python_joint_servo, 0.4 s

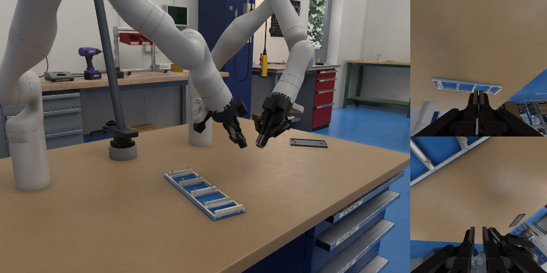R joints 5 49 -48 95 9 25 6, 468 118 148, 0 60 -80, -73 54 41, 14. L joints -36 41 -38 110 -21 40 112, 470 217 128, 1 -61 -79, 100 1 0, 2. Camera 1093 -584 408, -71 65 -26, 67 74 1
right.servo_j([0.082, 0.848, -0.830, 1.658, 0.149, 0.432, 0.113])
right.gripper.move(0.014)
left.servo_j([-0.630, 0.721, -0.662, 1.926, -0.374, 0.703, 1.953])
left.gripper.move(0.002)

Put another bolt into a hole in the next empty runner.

right.servo_j([0.001, 0.926, -0.972, 1.676, 0.324, 0.378, 0.441])
left.gripper.move(0.000)
